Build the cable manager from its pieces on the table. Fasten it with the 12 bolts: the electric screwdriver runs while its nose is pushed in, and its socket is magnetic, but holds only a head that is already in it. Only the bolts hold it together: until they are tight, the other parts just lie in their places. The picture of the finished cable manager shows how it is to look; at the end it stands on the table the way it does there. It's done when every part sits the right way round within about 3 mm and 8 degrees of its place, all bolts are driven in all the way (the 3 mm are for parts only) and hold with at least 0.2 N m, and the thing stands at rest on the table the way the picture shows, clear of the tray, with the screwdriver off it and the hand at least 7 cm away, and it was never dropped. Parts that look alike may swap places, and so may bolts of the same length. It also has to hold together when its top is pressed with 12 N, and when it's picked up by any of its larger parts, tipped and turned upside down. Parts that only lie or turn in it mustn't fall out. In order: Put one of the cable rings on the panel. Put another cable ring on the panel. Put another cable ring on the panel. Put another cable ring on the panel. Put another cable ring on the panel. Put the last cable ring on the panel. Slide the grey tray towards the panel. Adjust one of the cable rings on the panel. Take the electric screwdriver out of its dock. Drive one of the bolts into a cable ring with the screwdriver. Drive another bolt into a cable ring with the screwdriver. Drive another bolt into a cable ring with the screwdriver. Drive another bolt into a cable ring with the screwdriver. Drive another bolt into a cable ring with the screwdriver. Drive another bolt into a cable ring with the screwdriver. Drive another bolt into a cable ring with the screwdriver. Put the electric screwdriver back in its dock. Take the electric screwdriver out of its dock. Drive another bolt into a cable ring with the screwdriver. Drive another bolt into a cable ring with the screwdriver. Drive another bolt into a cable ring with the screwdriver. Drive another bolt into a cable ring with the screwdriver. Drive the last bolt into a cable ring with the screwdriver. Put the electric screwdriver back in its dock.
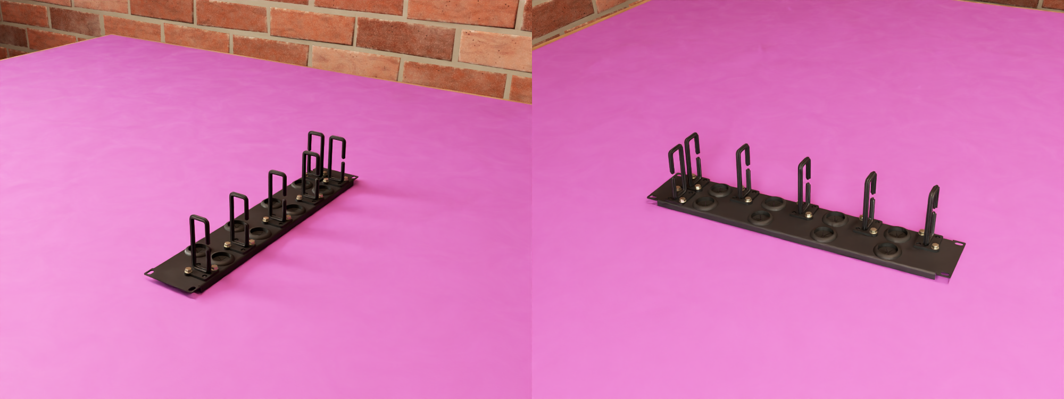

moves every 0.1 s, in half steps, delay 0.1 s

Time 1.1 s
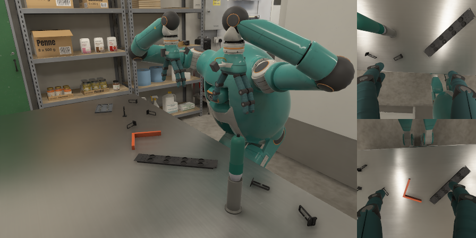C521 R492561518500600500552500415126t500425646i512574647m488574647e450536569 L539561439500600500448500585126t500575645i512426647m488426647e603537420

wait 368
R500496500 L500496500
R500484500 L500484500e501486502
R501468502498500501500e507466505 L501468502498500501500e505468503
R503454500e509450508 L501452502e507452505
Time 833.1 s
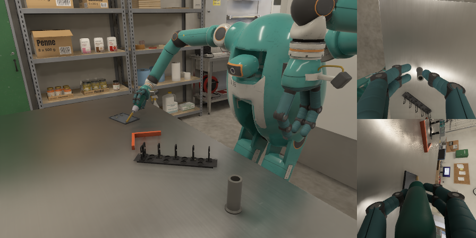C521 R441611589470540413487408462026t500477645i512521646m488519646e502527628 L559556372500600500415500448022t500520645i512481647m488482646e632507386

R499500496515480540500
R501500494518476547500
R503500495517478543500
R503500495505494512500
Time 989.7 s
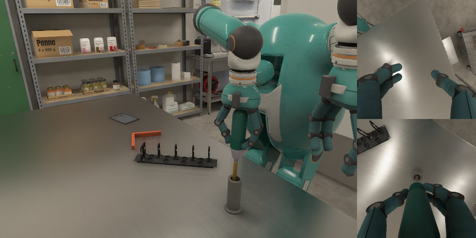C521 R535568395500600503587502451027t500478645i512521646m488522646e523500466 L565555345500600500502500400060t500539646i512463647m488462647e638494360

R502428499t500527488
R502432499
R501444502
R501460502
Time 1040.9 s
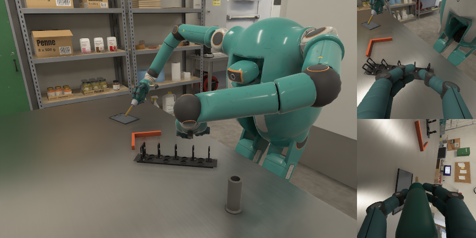C521 R441603591468542415486409461026t500477645i512520646m488521646e503518630 L507589446510558581600495492008t500513646i512488647m488488647e574536395

L456530562518480472500e435486543
L466534556512484477500e447502539
L478524549507490486500
L492524543e481508518
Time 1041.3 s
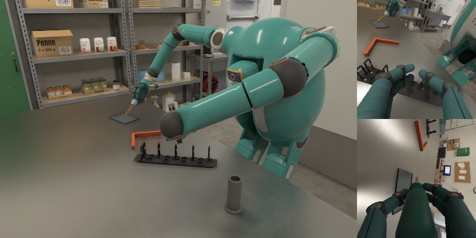C521 R441603591468542415486409461026t500477645i512520646m488521646e503518630 L500595457509548587598478502008t500513646i512488647m488488647e563535402

L501522538502498499500e487500513
L504518533e488494510
L503514523
L501510514e492494506
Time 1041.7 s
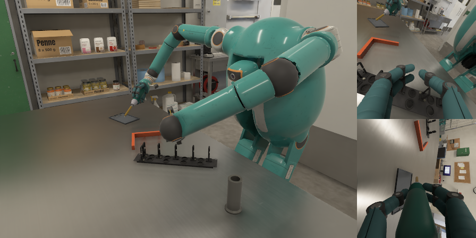C521 R441603591468542415486409461026t500477645i512520646m488521646e503518630 L500599465509547588597477503008t500513646i512488647m488488647e560536406

L501504507
hold
hold
L502500499
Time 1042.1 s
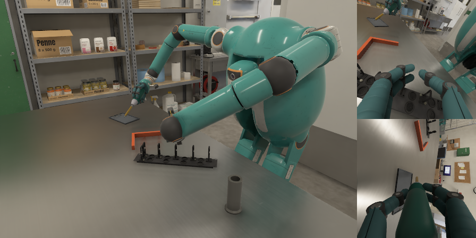C521 R441603591468542415486409461026t500477645i512520646m488521646e503518630 L500600466509547588597477503008t500513646i512488647m488488647e559535406

hold
hold
hold
L500500500
hold
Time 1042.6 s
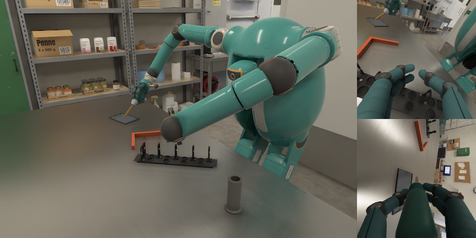C521 R441603591468542415486409461026t500477645i512520646m488521646e503518630 L500600466508547588597477503008t500513646i512488647m488488647e559535406

hold
hold
hold
hold
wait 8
